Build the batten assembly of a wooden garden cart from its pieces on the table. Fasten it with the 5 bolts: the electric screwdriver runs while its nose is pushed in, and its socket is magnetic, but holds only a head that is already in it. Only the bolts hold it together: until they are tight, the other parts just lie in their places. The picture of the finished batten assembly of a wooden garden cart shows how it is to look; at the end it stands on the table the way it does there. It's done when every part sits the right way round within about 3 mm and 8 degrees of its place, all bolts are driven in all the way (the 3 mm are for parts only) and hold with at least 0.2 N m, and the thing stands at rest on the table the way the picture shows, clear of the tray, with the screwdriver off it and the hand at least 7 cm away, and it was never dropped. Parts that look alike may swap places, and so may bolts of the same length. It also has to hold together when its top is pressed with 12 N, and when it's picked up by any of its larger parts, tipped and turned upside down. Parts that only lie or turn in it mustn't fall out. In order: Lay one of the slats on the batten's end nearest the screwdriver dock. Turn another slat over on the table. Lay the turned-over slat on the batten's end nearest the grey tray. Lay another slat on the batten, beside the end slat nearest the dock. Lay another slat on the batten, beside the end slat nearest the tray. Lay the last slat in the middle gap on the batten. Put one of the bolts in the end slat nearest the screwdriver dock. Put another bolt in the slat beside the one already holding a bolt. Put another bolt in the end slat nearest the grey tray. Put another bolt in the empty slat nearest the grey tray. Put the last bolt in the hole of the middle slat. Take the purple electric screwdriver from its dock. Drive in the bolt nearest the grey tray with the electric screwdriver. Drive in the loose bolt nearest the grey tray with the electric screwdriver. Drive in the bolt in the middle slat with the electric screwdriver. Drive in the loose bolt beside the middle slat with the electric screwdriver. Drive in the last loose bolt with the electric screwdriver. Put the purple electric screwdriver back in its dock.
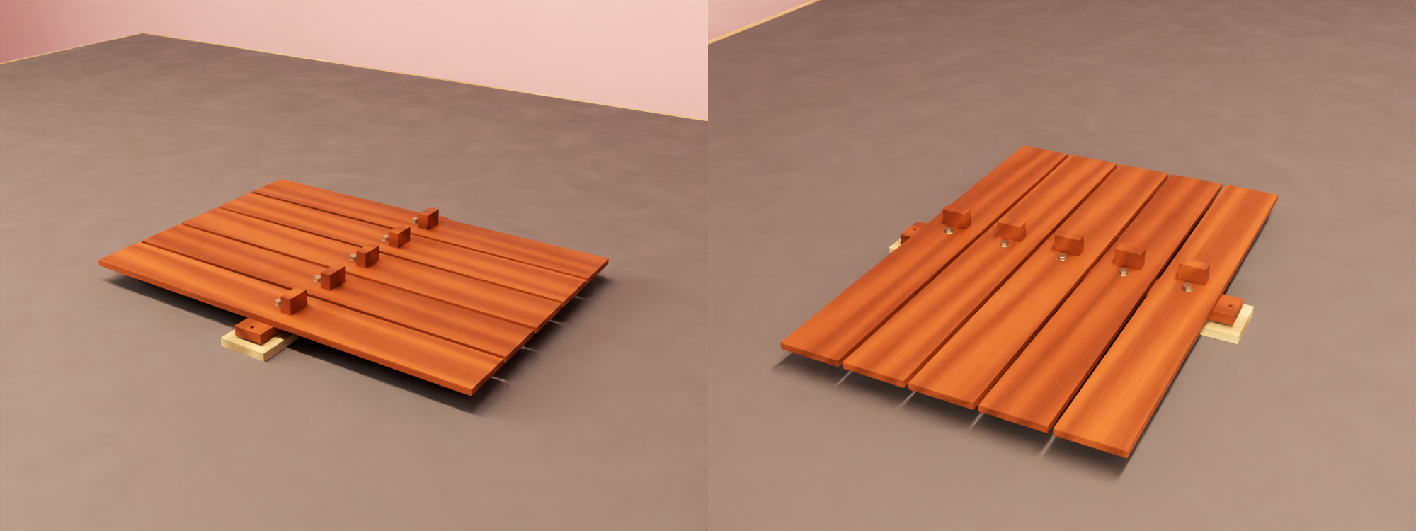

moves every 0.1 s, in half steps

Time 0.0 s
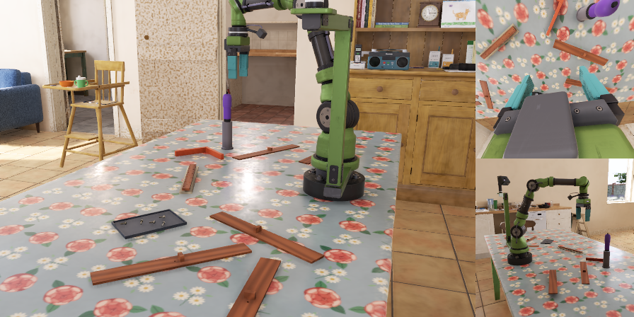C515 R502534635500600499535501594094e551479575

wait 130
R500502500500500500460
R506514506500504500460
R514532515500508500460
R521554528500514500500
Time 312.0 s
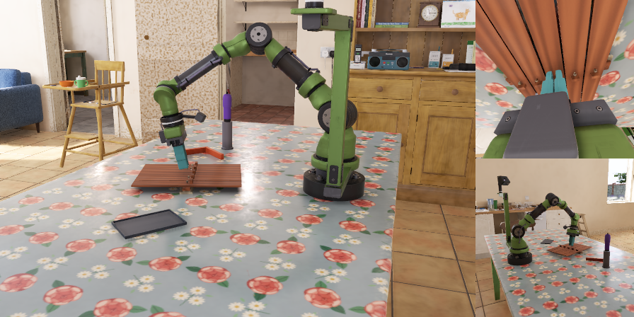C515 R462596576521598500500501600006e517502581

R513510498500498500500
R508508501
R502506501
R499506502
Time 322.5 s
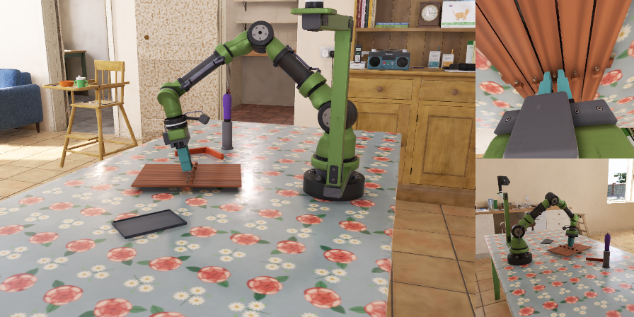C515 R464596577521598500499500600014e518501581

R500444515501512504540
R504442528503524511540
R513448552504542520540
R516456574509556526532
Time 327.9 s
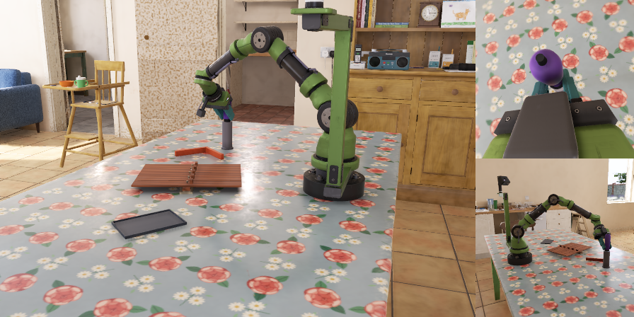C515 R492575676534570563588500452031e523502590

R498500499
hold
hold
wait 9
R498486499
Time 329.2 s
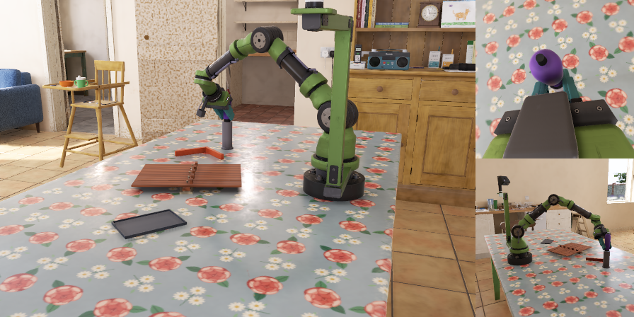C515 R492575676535570563588500452031e523502590

R499468497
R500444500
R502428501
R500422500
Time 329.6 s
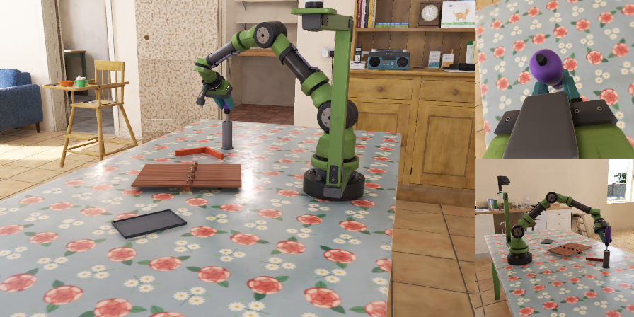C515 R492563676534570563588500452031e525499588

R500424500
R502434501
R502444501
R501456503
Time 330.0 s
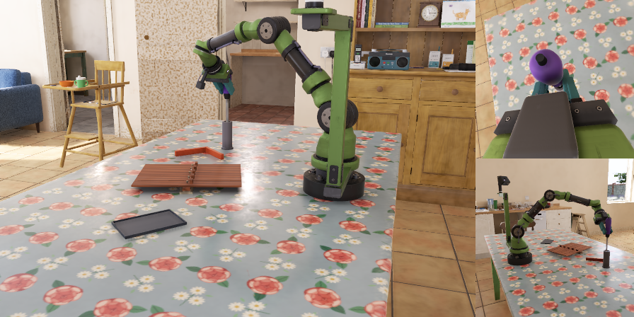C515 R492550675534570563588500452031e527496586

R501468503
R501482503
hold
hold
hold
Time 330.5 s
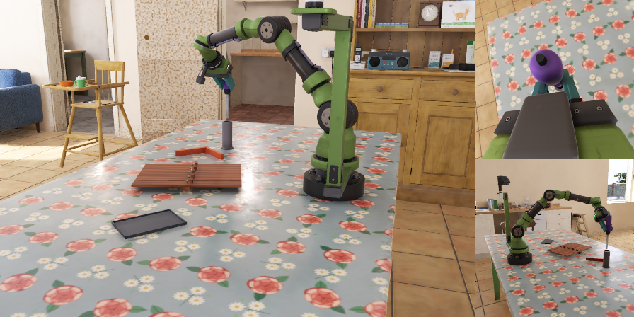C515 R492547676534570563588500452031e527495586

hold
hold
R500498500
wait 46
R499498497
R495500482500496500500
R492500460500494500500
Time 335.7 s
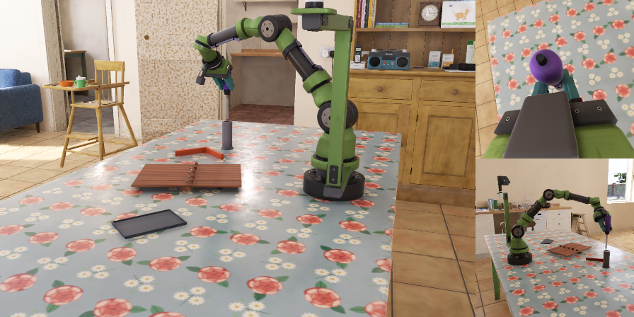C515 R492547673533570563589500454031e528494585

R484500432500490500500e522466463
R479500409500488500500
R476502398500486500500
R475502393500484500500
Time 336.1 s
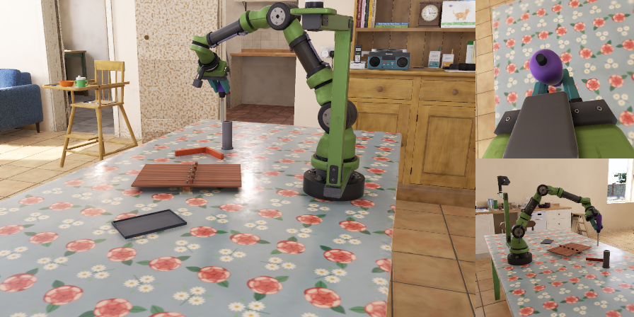C515 R487547654527570567593500463031e533487575

R477498388500484500500
R476496385500484500500
R476496385498484499500
R477498388498486499500
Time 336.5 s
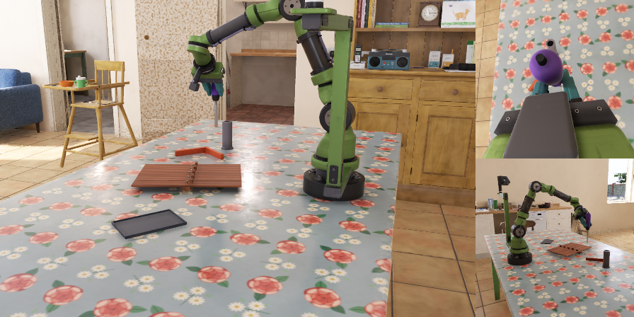C515 R482547630518570569597500474031e539481565

R476500392498486499500
R475500393500484500500
R476502392500484500500
R478502392500484500500
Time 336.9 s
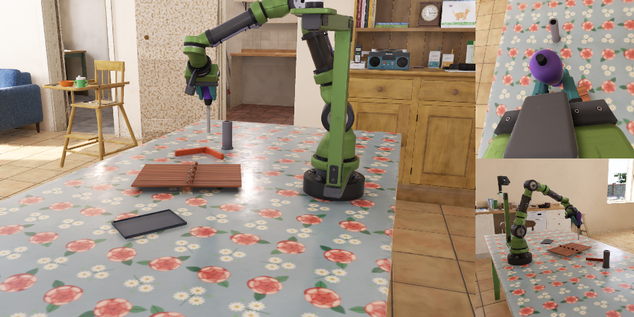C515 R477547607510570571599500486031e543479558

R479502395498484499500
R478500397498484499500
R479506395500484500500
R478514392500484500500
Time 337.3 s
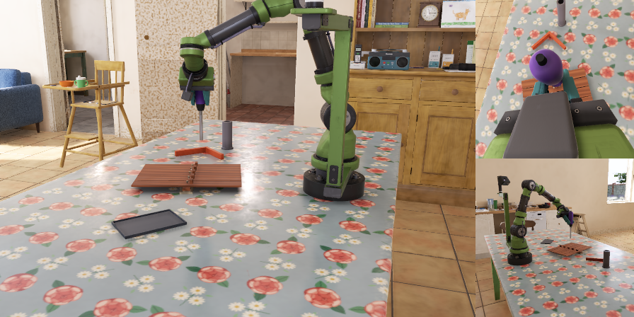C515 R473548584501570571600500498031e544478553

R480522391500484500500
R482526393499486502500
R484534405499486502500
R484540419500488500500e466516487
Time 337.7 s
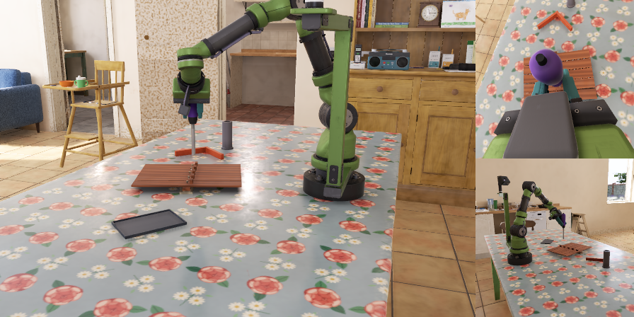C515 R469555563493570571600501509031e539480548

R488550444500492500500
R495554469500496500500
R500546485
R504534495
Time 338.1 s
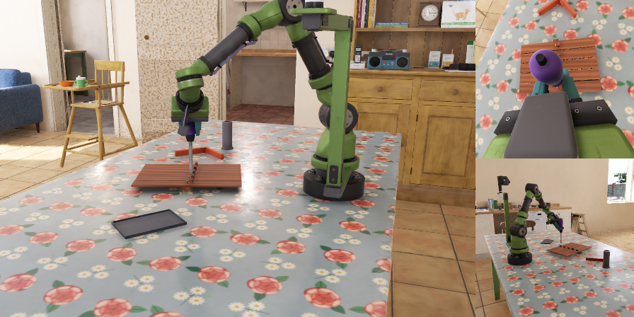C515 R468565557491570571599501511031e532484546

R503516499
R502506501
hold
hold
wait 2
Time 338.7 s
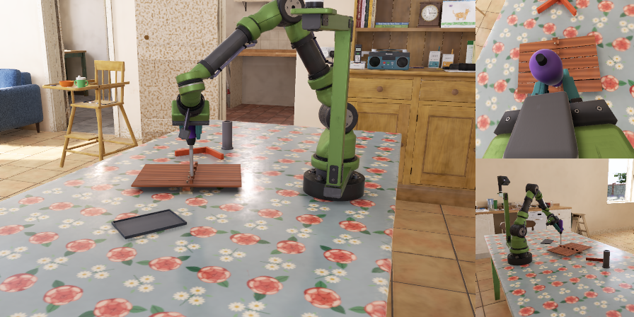C515 R468567557491570571599501511031e531484546

hold
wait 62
R496500499
R493500496
R491502495
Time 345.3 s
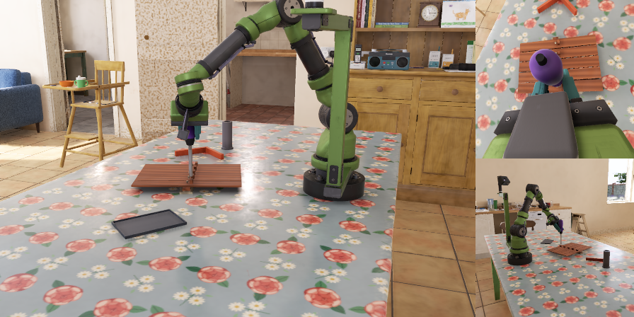C515 R467567556491570571599501511031e531484546

R490504497
R490506499
R492508498
R494508498
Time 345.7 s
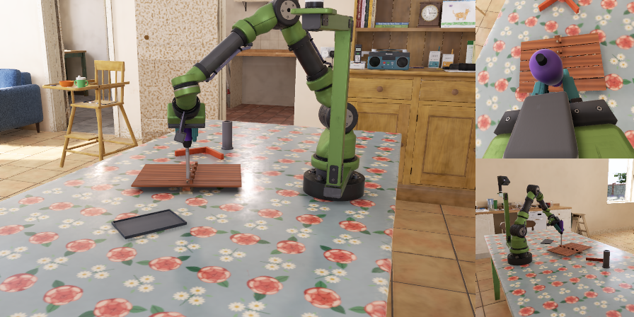C515 R466569556491570571599501511031e529486546

R496508499
R498506499
R500506500
R500504500
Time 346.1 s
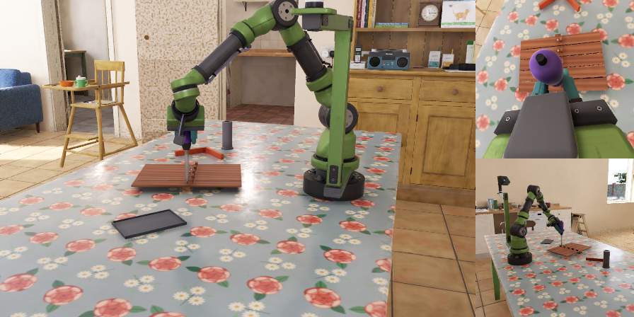C515 R465570556491570571599501511031e527486545

R502504501
R502504501
R502506501
R500508500
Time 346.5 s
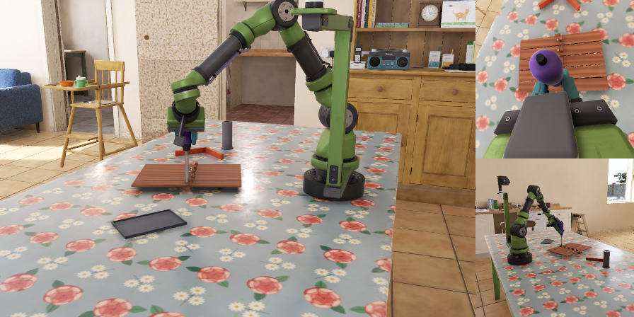C515 R465571556491570571599501511031e527487545

hold
R500506500
hold
R501508498
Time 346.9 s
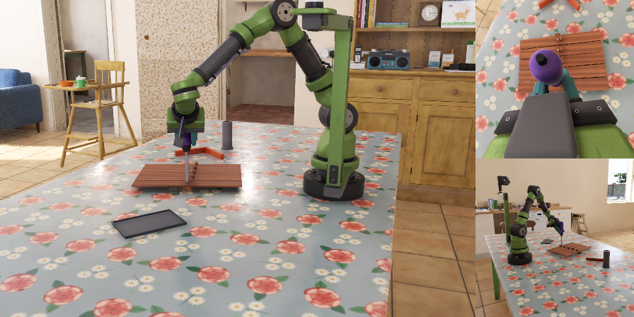C515 R465571556491570571599501511031e527487545

R501508498
R500510500
R500512500
R499510502497500501500
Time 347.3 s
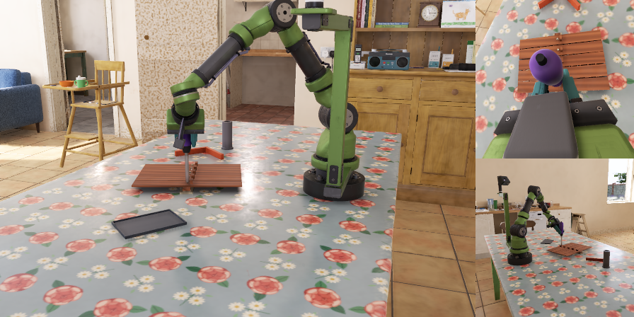C515 R465572556491569572599501511031e526487545

hold
R502510501
hold
hold
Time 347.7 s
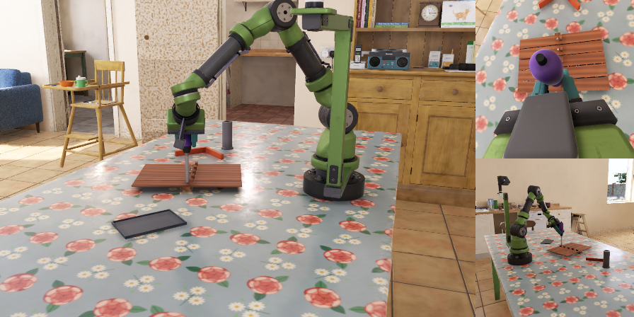C515 R465572556491569571599501511031e526487545

hold
R499510502
hold
hold
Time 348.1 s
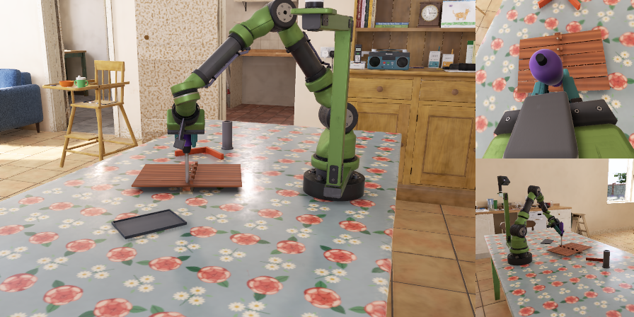C515 R465572556491570571599501511031e526487545

R500510500
hold
R498510499
hold
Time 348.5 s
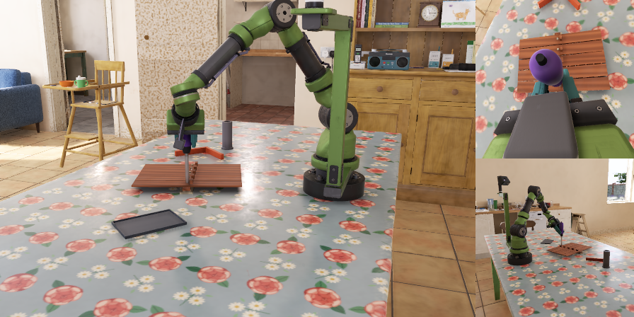C515 R465572556491570571599501511031e526487545

R500510500
R500512500
hold
R500512500
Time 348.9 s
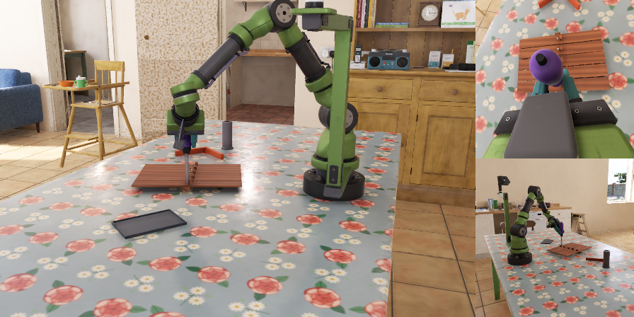C515 R465573556491569572599501511031e526487545

hold
hold
hold
R499512502
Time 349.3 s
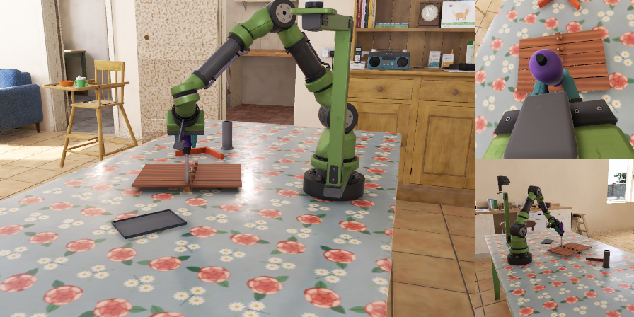C515 R465573556491569572599501511031e526487545

hold
hold
R500512500
hold
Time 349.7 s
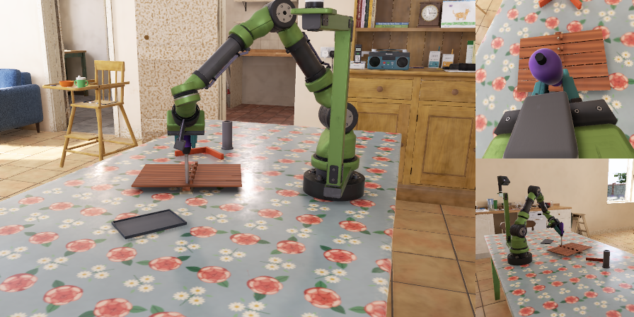C515 R465573556490569571599501512030e526487545

R499512502
hold
hold
hold
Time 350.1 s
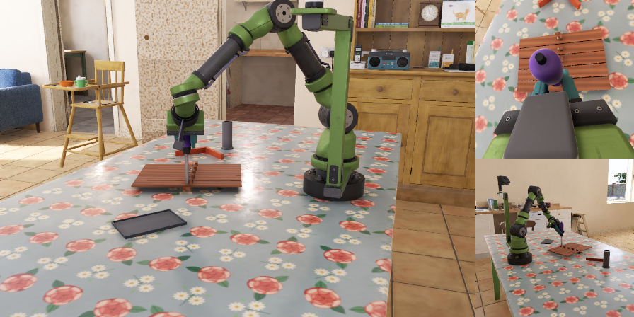C515 R465573556491570571599501511030e526488545

hold
hold
hold
hold
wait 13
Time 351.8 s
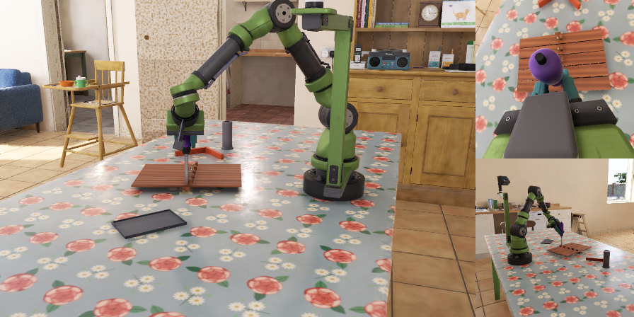C515 R465573556491570571599501511030e526488545

hold
hold
hold
hold
hold
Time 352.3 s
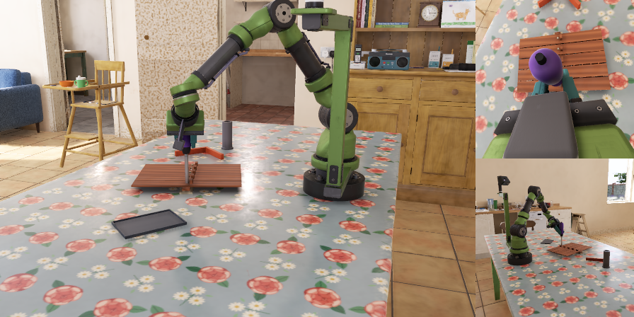C515 R465573556491570571599501511030e526488545

hold
hold
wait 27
R501510503
R500502506494498500500
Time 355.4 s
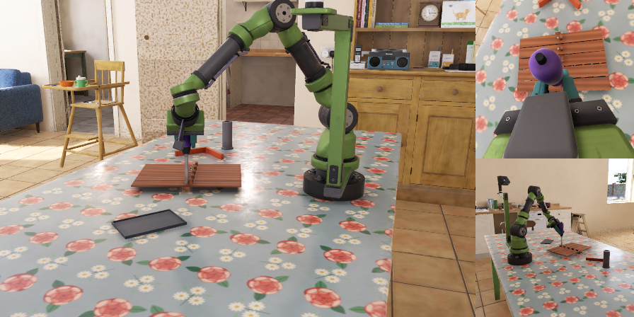C515 R465573556491570571599502511030e526488545

R500496513485498500500
R502498526475500498500
R502504534466500500500
R504510535463500499500
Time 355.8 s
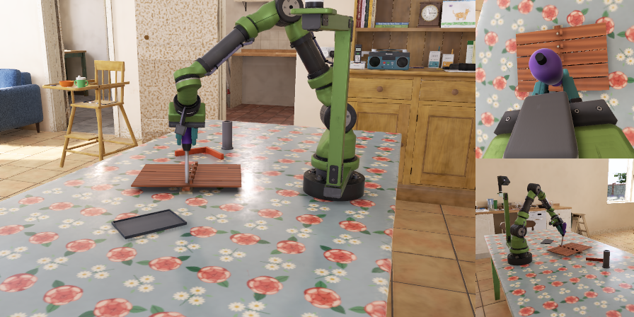C515 R465572562490583555599504511030e531484551

R502510532465500497500
R501510530467500498500
R500508527471500499500
R498498518479500500500
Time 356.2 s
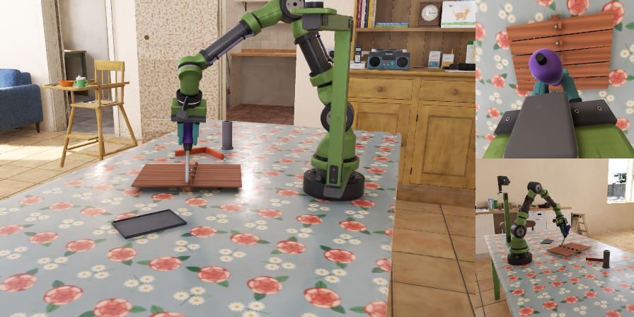C515 R465574568491594534599506510030e536481559

R498486514
R494474513506500500500
R492468512521500500500
R489472503535500501500
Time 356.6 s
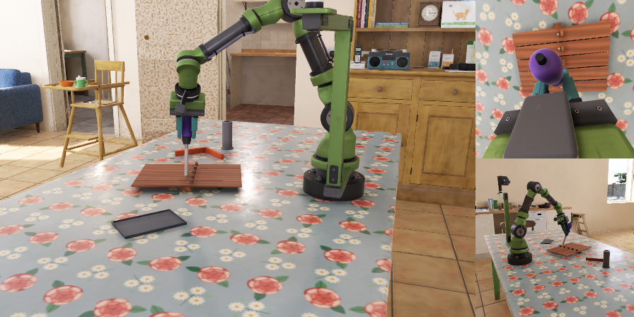C515 R464569570491591541599505511030e537481559

R488478492546500500500
R490484486546500500500
R494488486539500502500
R497494491529500501500
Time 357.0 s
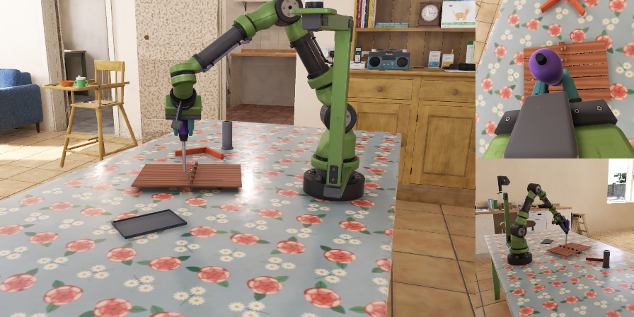C515 R462567567491574567599502512030e531484552

R497496495519500500500
hold
hold
hold
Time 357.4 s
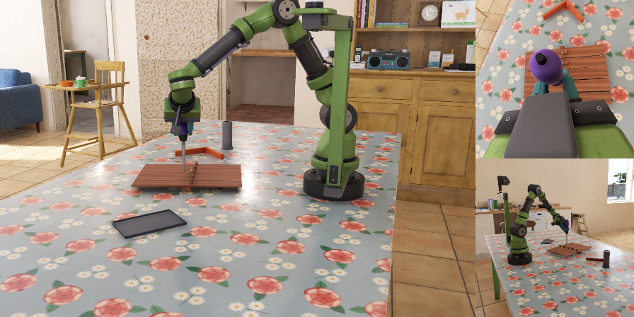C515 R462566567491570571599501512030e529485549

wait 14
R501498498
hold
hold
hold
hold
hold
hold
R504502499
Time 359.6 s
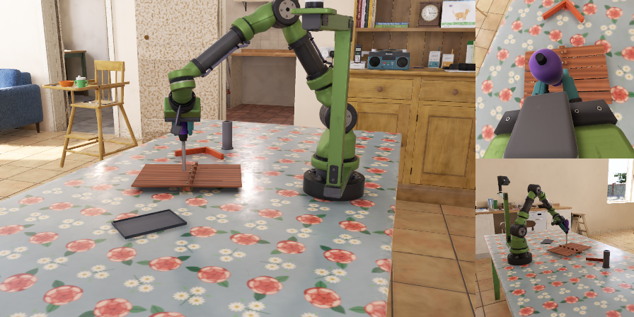C515 R462566567491570571599501512030e529485549

R509504499
R511504499
R511506499498500499500
R511506499
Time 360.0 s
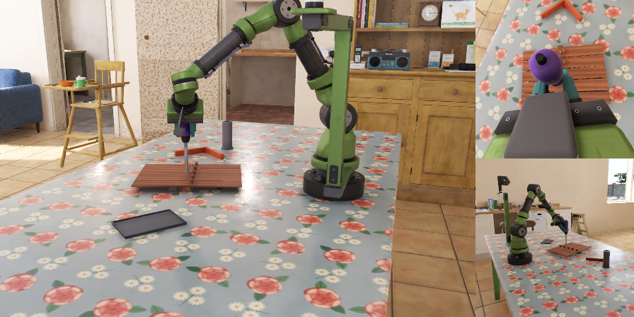C515 R464568567491571570599501512030e530484550

R509506499
R504508499
R501508498
R501506498
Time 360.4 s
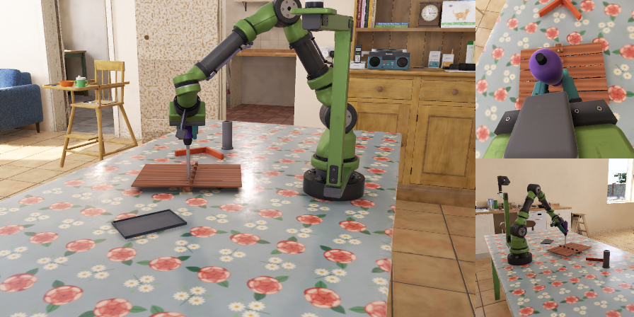C515 R465569567491571570599501512030e530485550

R501504498
R500504500
R500504500
R500506500
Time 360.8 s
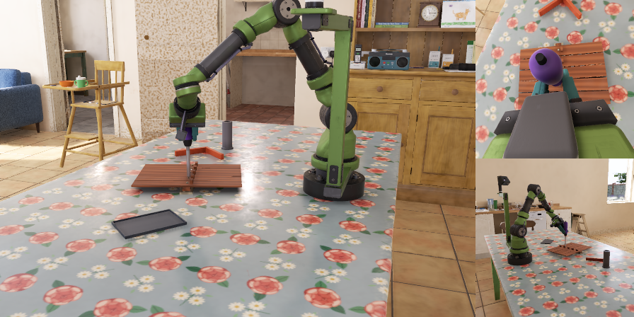C515 R465570567491571570599501512030e530485549

R500508500
hold
R502508501
R502510501
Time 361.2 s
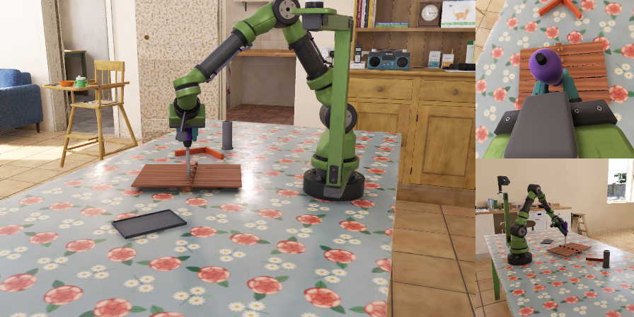C515 R465571566491571570599501512030e529485549

R502510501
R500508500
R500510500
R502512501
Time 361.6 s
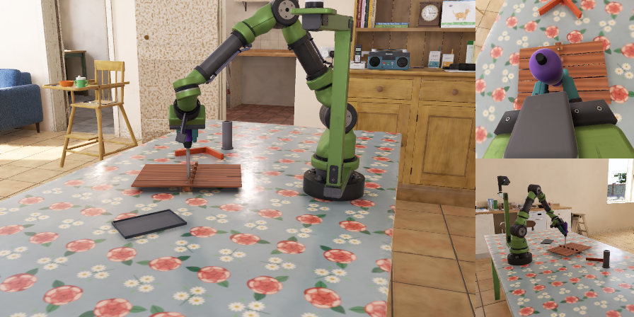C515 R465571566491570570599501512030e529485549

R502512501
R502512501
R502512501499500502500
hold
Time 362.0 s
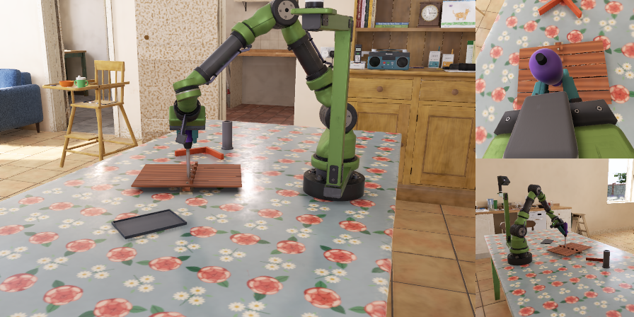C515 R465572566491570571599501512030e529485549

hold
hold
R500512500
hold
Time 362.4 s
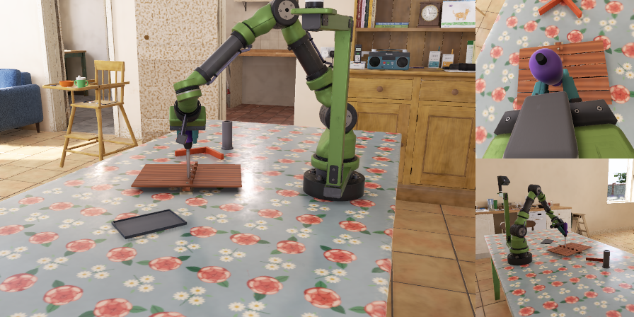C515 R465572566491570571599501512030e528485549

hold
hold
R501512503
hold
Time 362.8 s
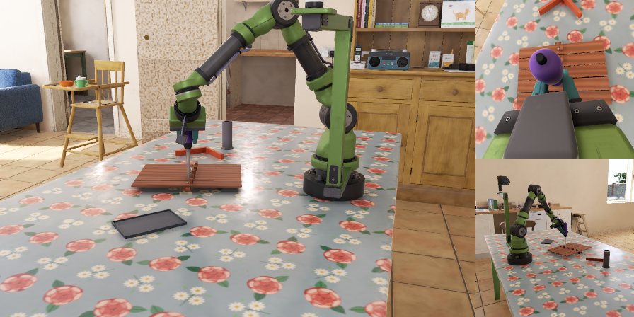C515 R465572566491570571599501512030e528485549

R501512503
hold
R501514503
hold
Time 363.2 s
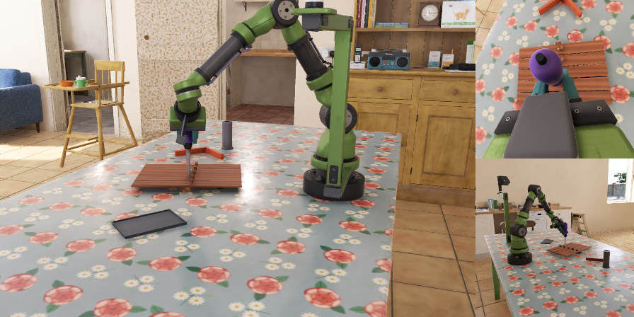C515 R465572566491570571599501512030e528485549

R501514503
hold
R501514503
hold
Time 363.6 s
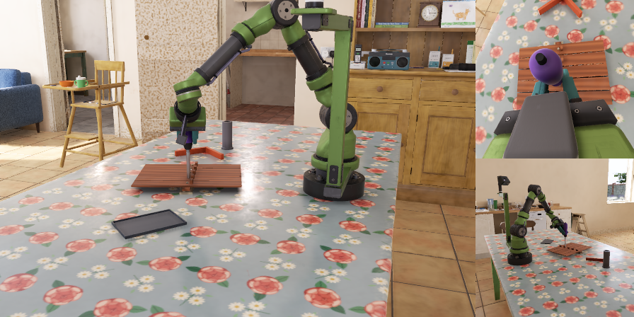C515 R465572566491570571599501512030e528486549

R502516501
hold
hold
R501516503
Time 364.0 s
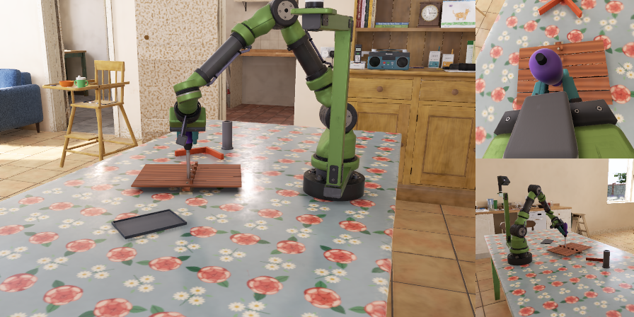C515 R465573566490570571599501512030e528486549

hold
hold
R501516503
hold
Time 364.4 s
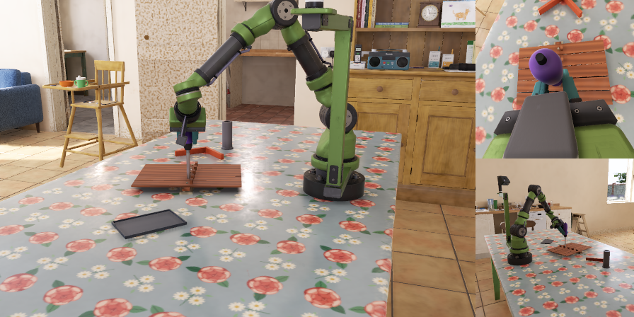C515 R465573566491570571599501512030e528486549

hold
hold
hold
hold
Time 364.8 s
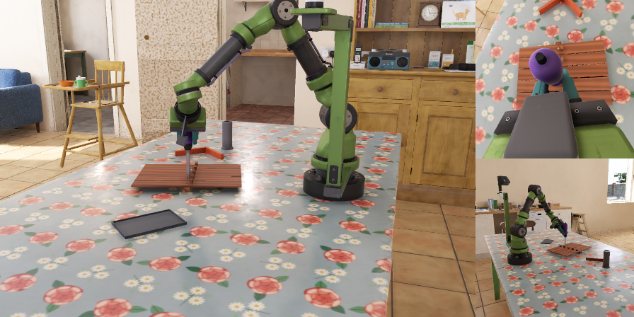C515 R465573566490570571599501512030e528486549

hold
hold
hold
hold
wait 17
